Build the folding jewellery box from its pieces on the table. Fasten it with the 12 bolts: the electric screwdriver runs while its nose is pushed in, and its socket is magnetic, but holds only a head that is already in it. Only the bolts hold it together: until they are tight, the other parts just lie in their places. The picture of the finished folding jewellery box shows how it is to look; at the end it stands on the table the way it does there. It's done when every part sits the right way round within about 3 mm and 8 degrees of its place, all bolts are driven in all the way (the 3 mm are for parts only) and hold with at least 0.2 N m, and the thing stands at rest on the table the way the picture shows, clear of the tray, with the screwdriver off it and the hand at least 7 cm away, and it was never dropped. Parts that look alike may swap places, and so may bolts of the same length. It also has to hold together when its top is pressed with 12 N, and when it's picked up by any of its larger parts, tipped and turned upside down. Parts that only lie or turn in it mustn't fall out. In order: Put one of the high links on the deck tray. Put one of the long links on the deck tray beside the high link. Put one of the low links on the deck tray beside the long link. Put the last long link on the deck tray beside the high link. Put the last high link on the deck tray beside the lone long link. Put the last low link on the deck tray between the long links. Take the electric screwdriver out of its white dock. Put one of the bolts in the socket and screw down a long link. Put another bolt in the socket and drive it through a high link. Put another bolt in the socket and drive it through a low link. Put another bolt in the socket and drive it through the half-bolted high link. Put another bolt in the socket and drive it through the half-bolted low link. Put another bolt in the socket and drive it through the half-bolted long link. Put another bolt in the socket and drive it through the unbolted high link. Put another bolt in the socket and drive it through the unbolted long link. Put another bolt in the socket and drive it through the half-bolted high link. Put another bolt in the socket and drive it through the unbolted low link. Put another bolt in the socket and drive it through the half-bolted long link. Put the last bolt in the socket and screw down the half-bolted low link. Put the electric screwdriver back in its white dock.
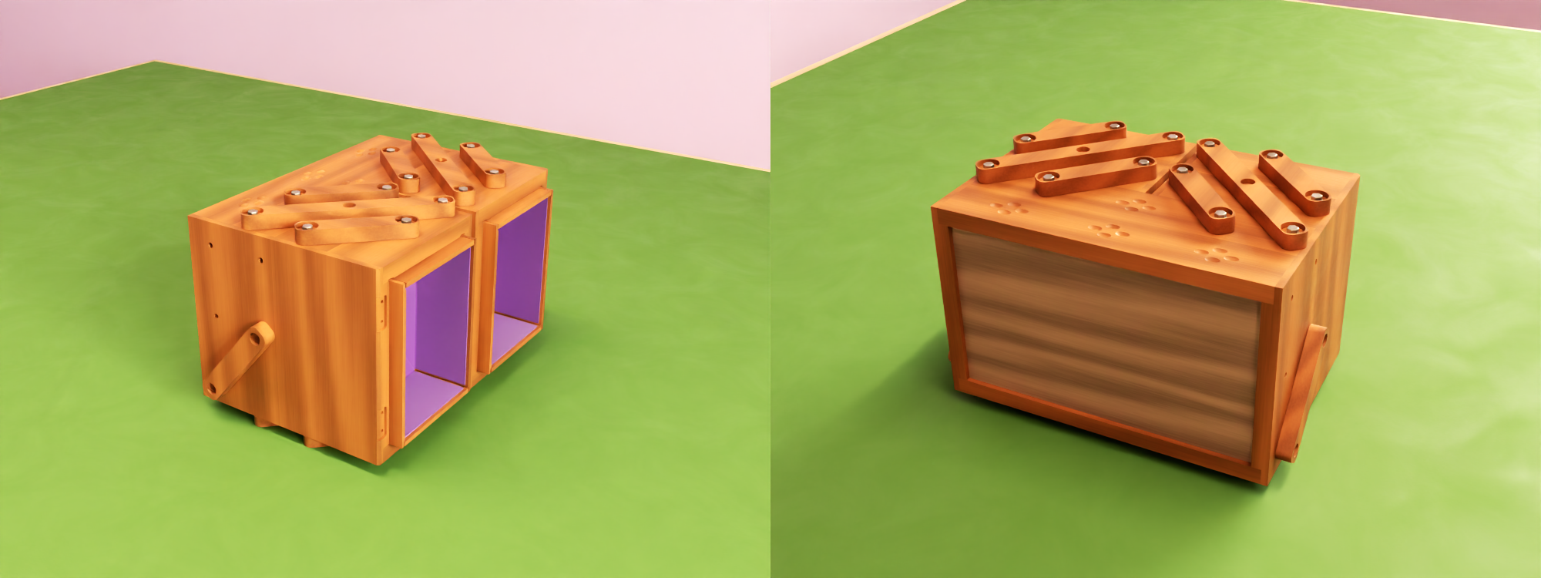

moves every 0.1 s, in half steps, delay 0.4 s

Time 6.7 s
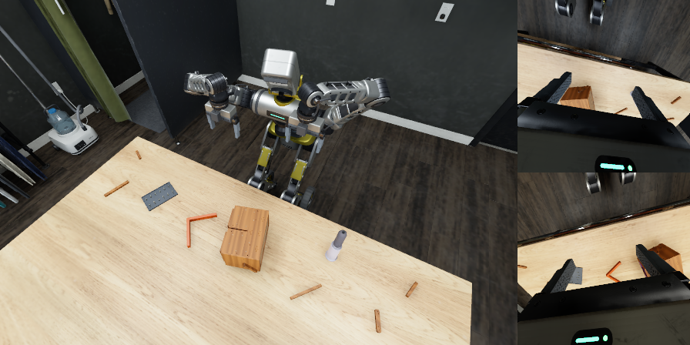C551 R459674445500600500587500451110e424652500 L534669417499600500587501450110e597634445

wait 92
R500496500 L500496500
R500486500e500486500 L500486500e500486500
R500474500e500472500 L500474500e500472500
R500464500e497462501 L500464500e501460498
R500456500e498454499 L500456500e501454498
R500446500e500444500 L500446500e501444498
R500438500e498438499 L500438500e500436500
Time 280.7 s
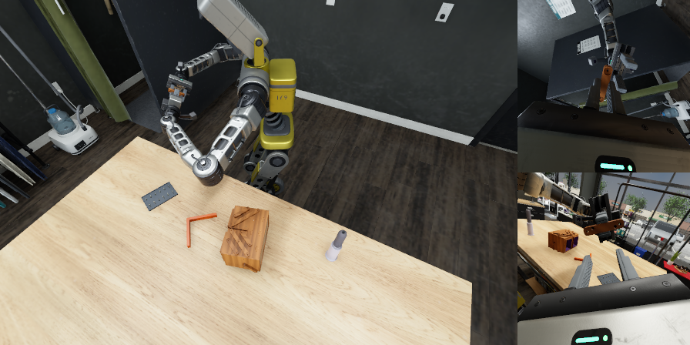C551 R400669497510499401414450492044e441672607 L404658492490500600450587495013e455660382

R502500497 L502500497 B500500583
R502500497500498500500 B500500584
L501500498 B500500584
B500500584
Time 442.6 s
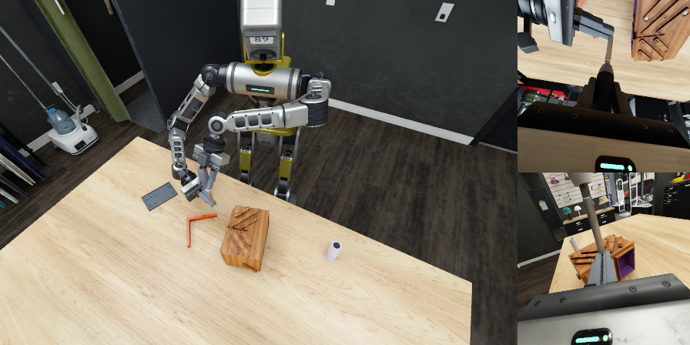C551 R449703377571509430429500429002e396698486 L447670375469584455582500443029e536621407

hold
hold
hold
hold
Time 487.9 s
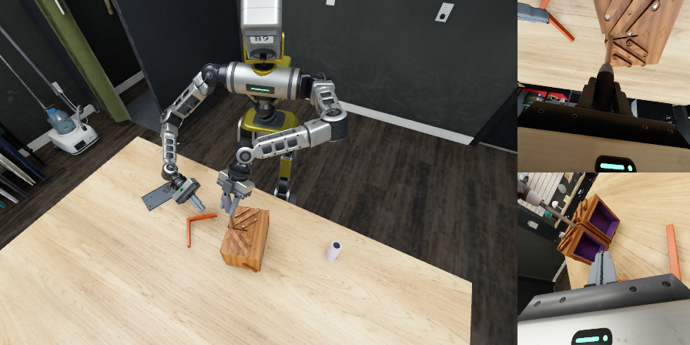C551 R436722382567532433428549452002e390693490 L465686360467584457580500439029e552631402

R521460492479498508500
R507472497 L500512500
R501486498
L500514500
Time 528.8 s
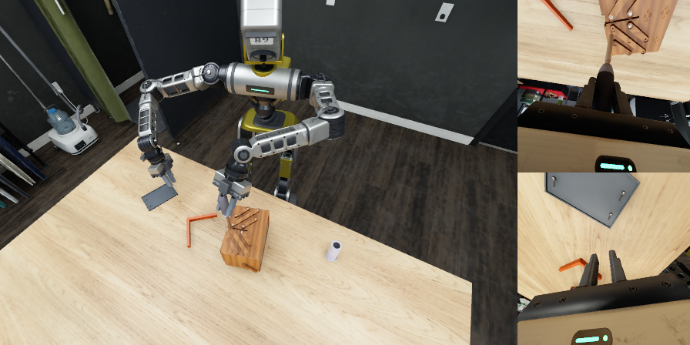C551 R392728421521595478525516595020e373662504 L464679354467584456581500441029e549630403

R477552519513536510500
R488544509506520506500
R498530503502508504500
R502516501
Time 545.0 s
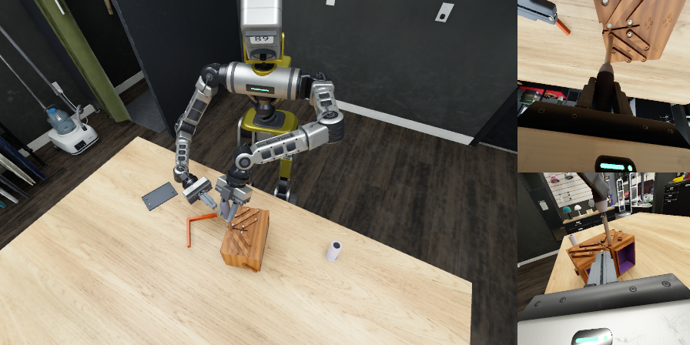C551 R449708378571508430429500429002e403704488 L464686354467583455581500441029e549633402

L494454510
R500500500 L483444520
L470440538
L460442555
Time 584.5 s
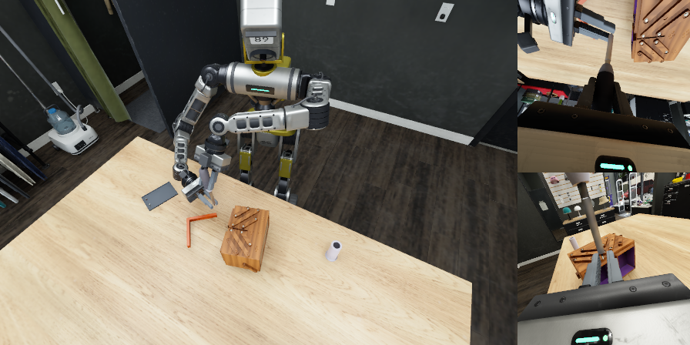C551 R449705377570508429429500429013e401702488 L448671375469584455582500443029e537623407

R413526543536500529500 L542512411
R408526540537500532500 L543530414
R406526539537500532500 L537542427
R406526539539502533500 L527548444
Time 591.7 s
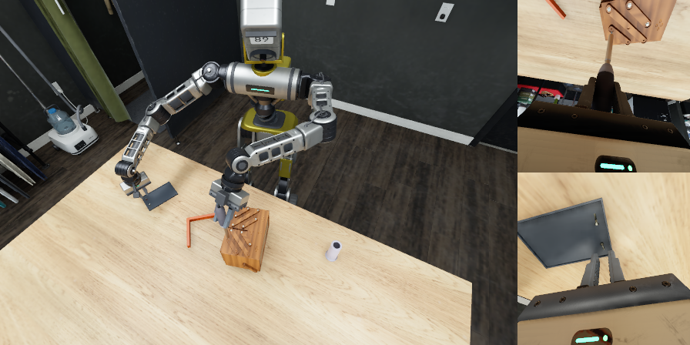C551 R355745418493599509422500438017e382674480 L462679345468584455582500443029e543633403

R499504506516500512500 L499514502
R497506505520500514500 L499512502
R496508507520500517500 L500508500
R497508505516500512500 L498504499
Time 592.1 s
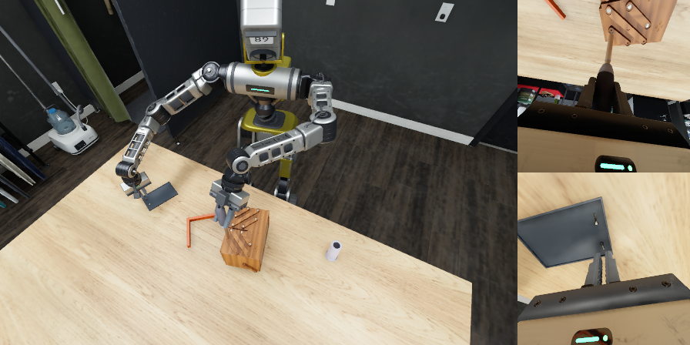C551 R354745419490599512422500438007e382674479 L462680345468583455582500443029e544633403

R498510503508500507500 L497502498
R499510502 L498502496
R500508500502500501500 L496502495
R498504499 L497500498
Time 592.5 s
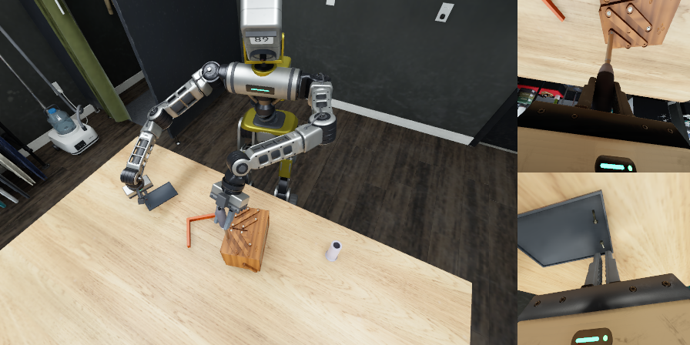C551 R354747420480595525422500438007e385675473 L462682345468583455582500443029e544635403

R497502498 L499502502
R499500495 L501502503
R502500492 L503502502
R506500487
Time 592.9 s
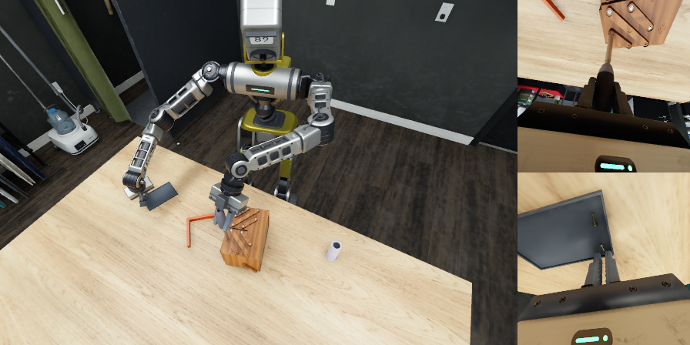C551 R354748420478594528421500438007e387676471 L461683344469584455582500443029e542635403

R508500486 L501500503
R507498488
hold
L500498500
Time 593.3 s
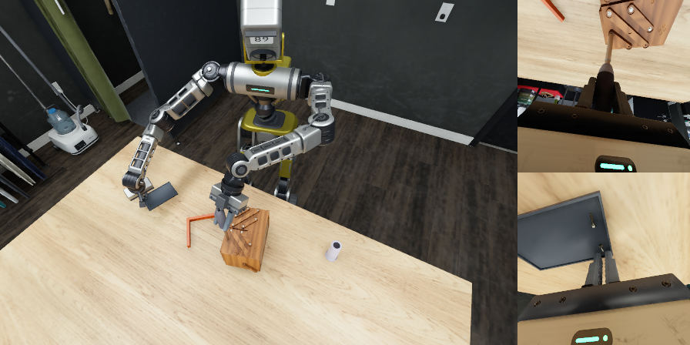C551 R353749420478593528421500439007e388676470 L462684345468583455582500443029e543635403

R500498496498500499503
R500498496498500499503
R500498496497500501503
hold
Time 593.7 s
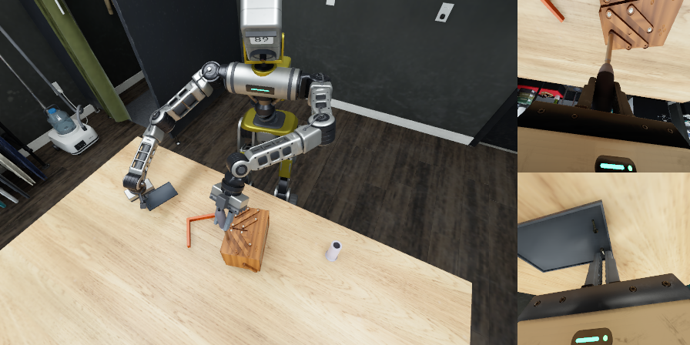C551 R354749418478593528421500438007e388676468 L462684345469583455582500443029e543635403

R498500496498498499497
R501500494493498496500
R503500490488500493500
R504500489483500490504
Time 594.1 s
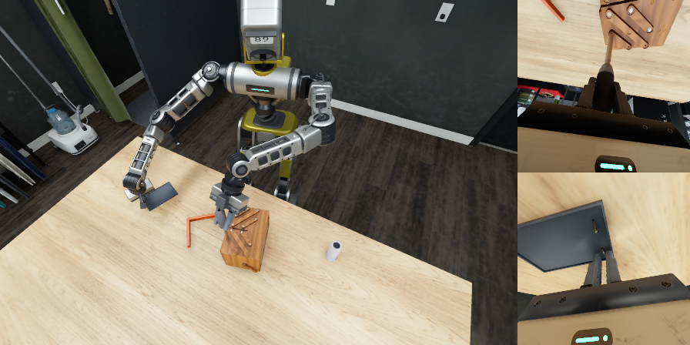C551 R355749418478594528421500439010e388676468 L462684345468583455582500443029e543635403

R504500489480500486500
R503502490477500484500
R501504494477500484500
R501504498478500482500
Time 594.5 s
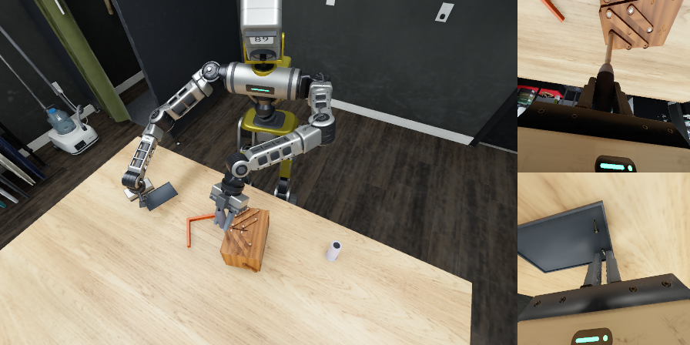C551 R355749418482596524421500438010e387676470 L462684345469583455582500443029e543635403

R502502497480500483500
R501506498487500490500
R500508500495500497500
hold
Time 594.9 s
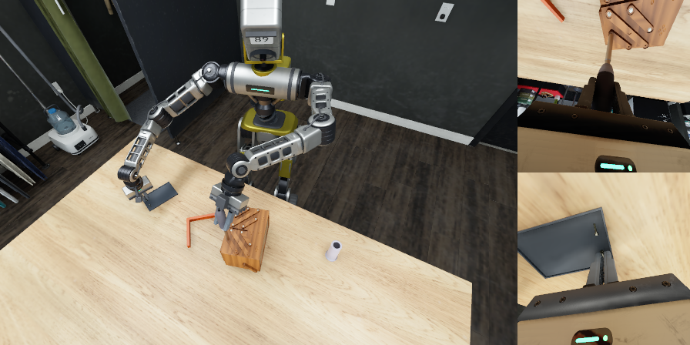C551 R356749416494600507421500438004e384676476 L462684345468584455582500443029e543635403

hold
R502506501500500500495
hold
hold
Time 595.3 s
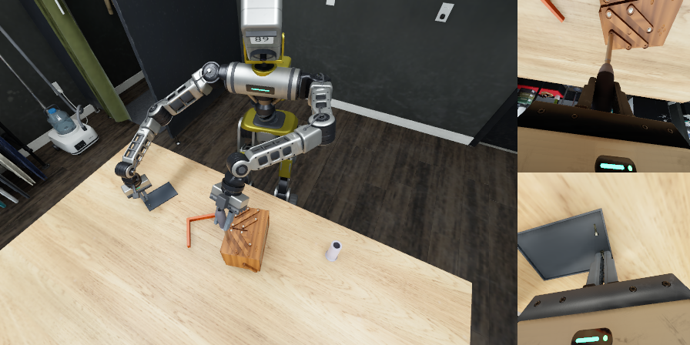C551 R356750415500600499421500438004e382676480 L462684345468583455582500443029e543635403

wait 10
R500498500 L500500500
R500486500 L500502500
R515464495498500496500 L500504500
R534446486492498493500 L499506502e497496501
R560448473484498483500 L499512502
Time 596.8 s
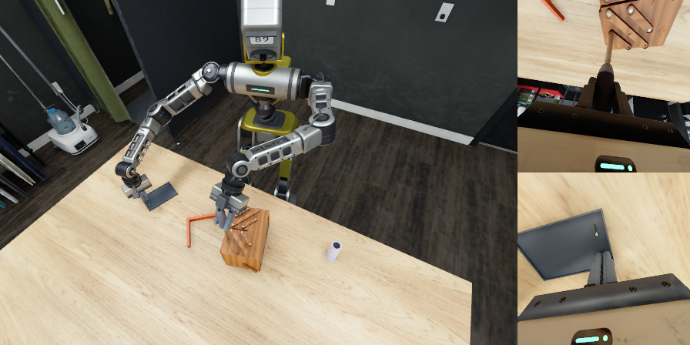C551 R356750416500600499421500438002e382676481 L462684345468583455582500443029e543635403

R584458462474498473500 L500516500
R594468456469496470500 L500516500
R600476455467496469500 L500514500
R599480457466496468500
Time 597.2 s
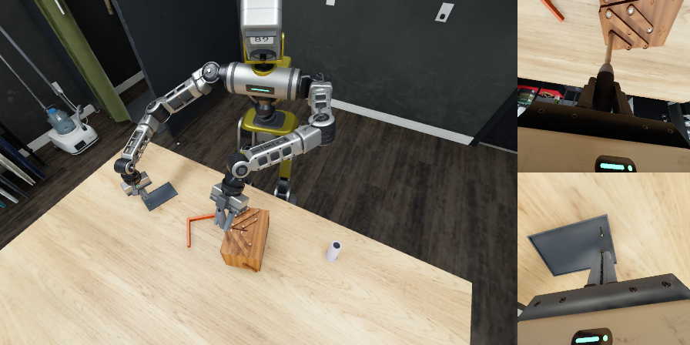C551 R360743414503600496422500438002e380674483 L462684345469583455582500443029e543635403

R598480458466496468500 L500514500
R598480458466496468500
R599482457466498468500 L500514500
R599482457465498469500 L498514499
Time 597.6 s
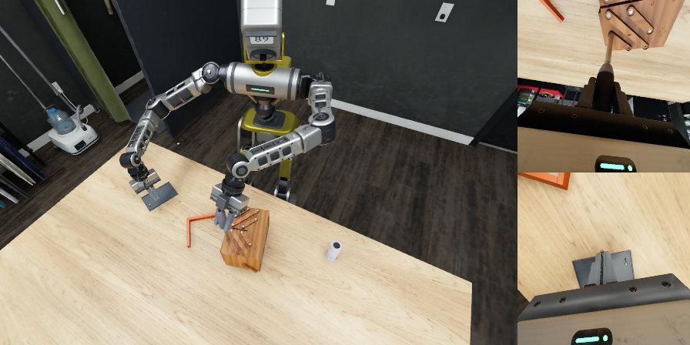C551 R380735405524594476424503436002e379675489 L462685345468583454582500443029e543635403

R598480458465498469500
R598478458465498469500 L498514499
R598476458465498469500
R595474459465498469500
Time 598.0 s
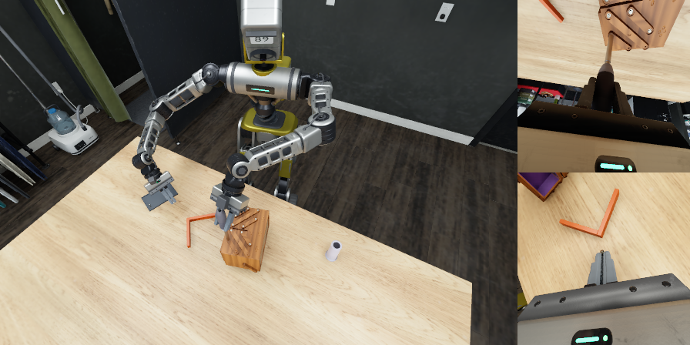C551 R401730397546576454426504433002e381680493 L462685345468583454582500443029e543635403

R593472458466498470500
R588468459465498472500 L500514500
R583460464467500473500
R568456473476500478500
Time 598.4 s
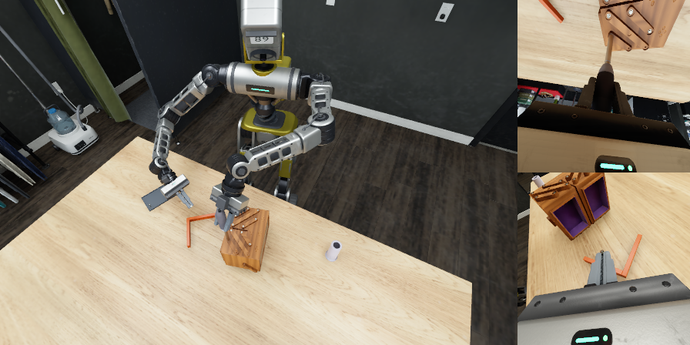C551 R423725388561549438428503431002e387690493 L462686345469583455582500443029e543635403

R551454482485500486500
R530460490
R510470495497500498500 L500514500
R501484498
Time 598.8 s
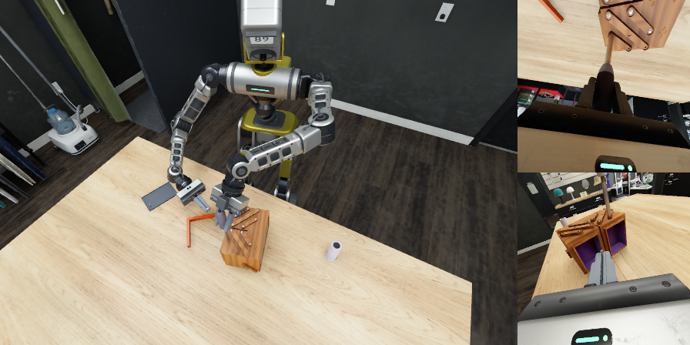C551 R443717380569518430429501429002e400703490 L462686345469583454582500443029e543635403

hold
L500514500
hold
L500516500
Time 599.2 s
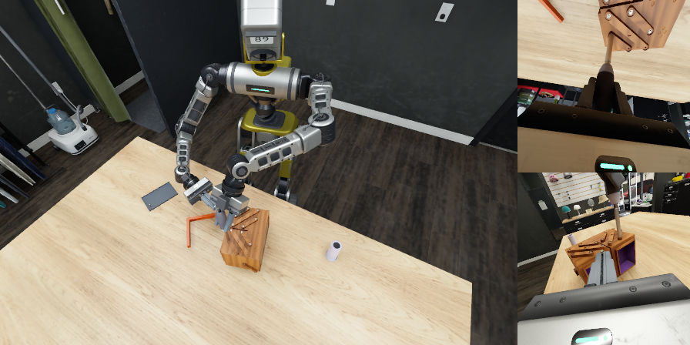C551 R450709377570508429429500430002e403705488 L462686345468583454582500443029e543635403

hold
hold
hold
hold
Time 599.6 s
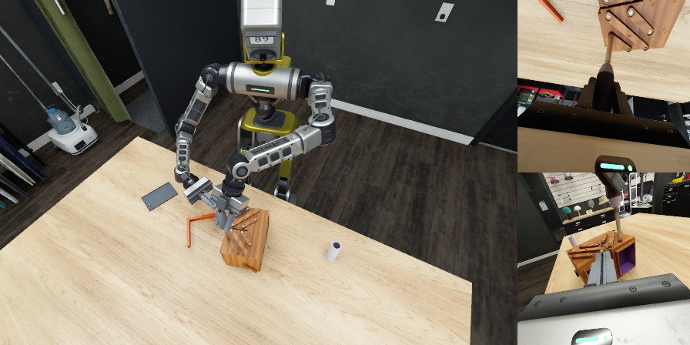C551 R450708377570508429429500429002e403704488 L462686345468583454582500443029e543635403

hold
L500514500
hold
hold
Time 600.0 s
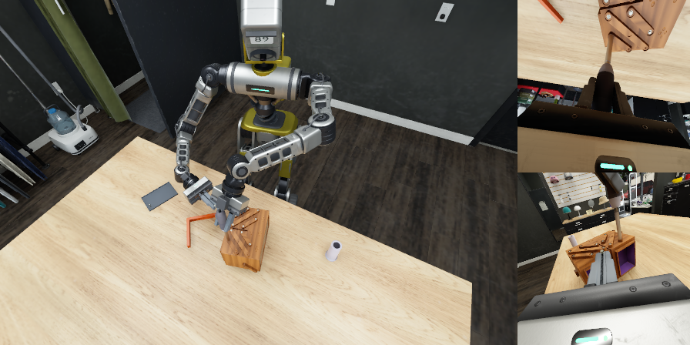C551 R450708377570508429429500429002e403704488 L462686345468583454582500443029e543636403

L500516500
hold
hold
hold
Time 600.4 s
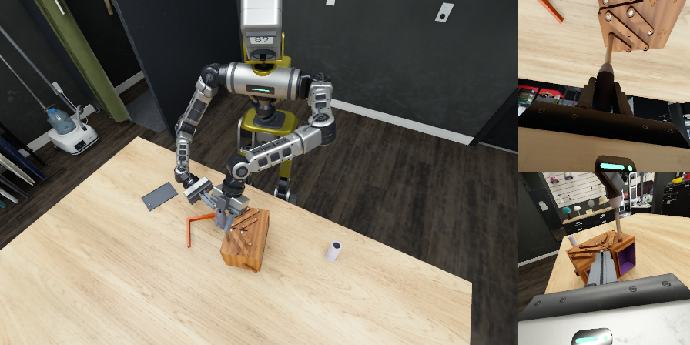C551 R450708377570508429429500429002e403704488 L462686345468583454582500443029e543636402

hold
L497514501
hold
L500516500
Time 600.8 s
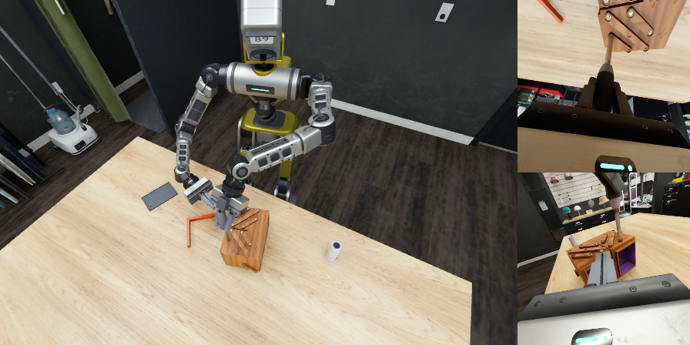C551 R450708377570508429429500429002e403704488 L462687345468583454582500443029e543636402

hold
hold
hold
L500510500503498499500
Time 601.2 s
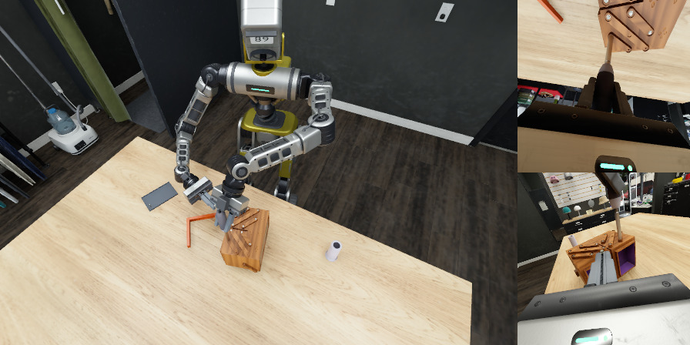C551 R450708377570508429429500429002e403704488 L462687345468583454582500443029e543636403

L500502500503494499500
L499496502
L499496502500498500500
L500486500
L500472500
L493450515
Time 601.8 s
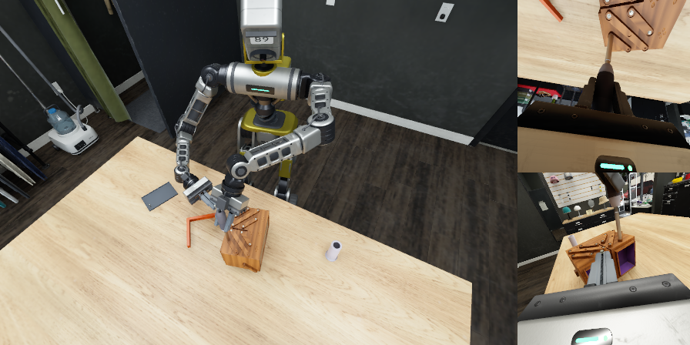C551 R450708377570508429429500429002e403704488 L462686345470583454583500445029e543635403

L484440535
L473436556500502500500
L464440574
L459454587500502500500
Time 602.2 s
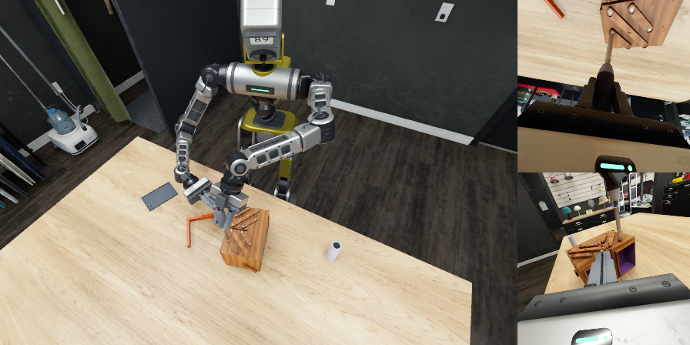C551 R450708377570508429429500429002e403704488 L462682345470583454584500445029e542634403

L456470592
L462492582500502500500
L472510565
R500500500 L483522539500502500500
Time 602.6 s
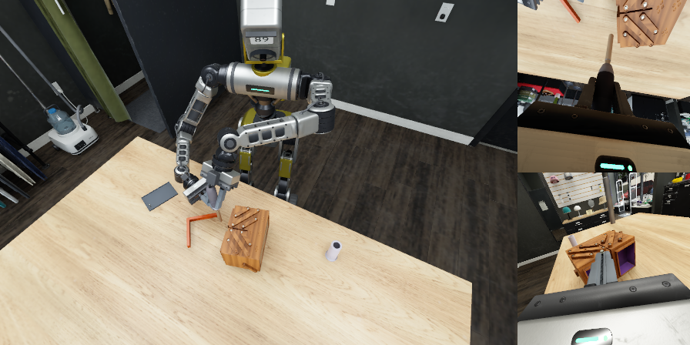C551 R450708377570508429429500429002e403704488 L455669359469583454583500444029e541626405

L491524518
L497518505
hold
hold
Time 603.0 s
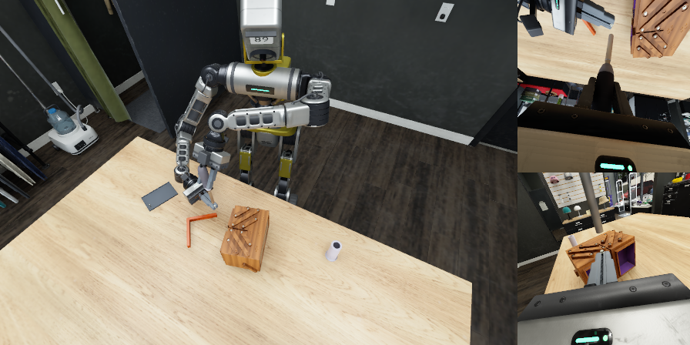C551 R450708377570508429429500429002e403704488 L448668375469583454582500443029e536621407

hold
hold
hold
hold
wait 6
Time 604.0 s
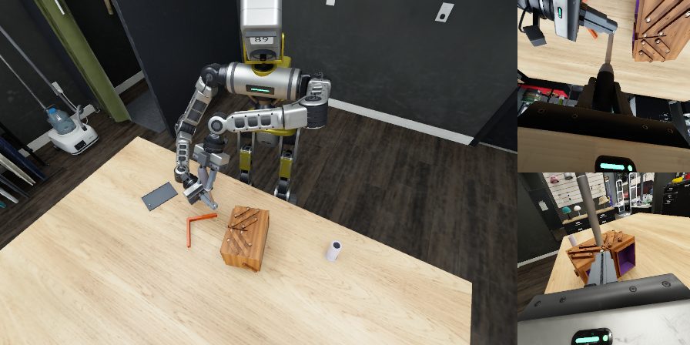C551 R450708377570508429429500429002e403704488 L447671376469583454582500443029e536623407

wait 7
R499498502
R497494501e502500501
R495488501
R495482504
R493480503
R497484501
R500490500
R500488500500500500500
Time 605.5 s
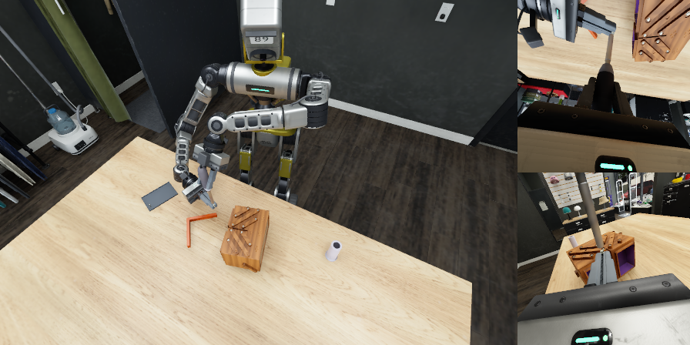C551 R449706377570508429429500430002e403704488 L447671376469583454582500443029e536622407

R500486500
R501484498
R501484498 L502506501
R500484500
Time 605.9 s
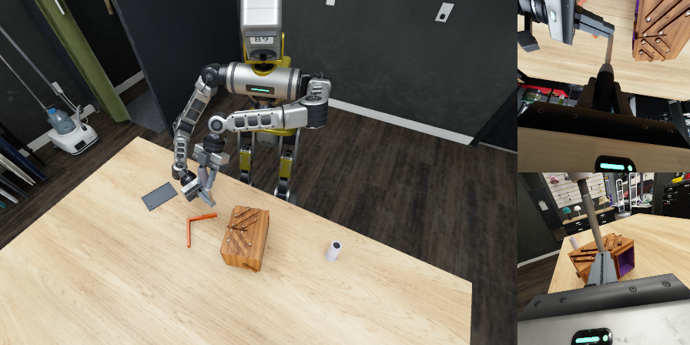C551 R449704378570509429429500429002e401703488 L447671376469583454582500443029e536622407

hold
hold
R500494500
R500500500
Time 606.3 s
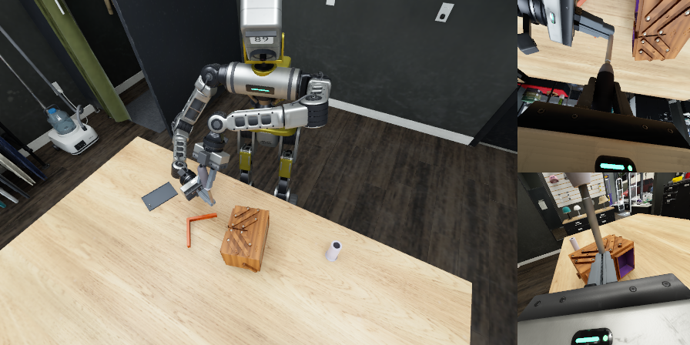C551 R449702378570509429429500430001e400702488 L447670376468583454582500443029e536622407

R500504500
R500508500
R500506500
hold
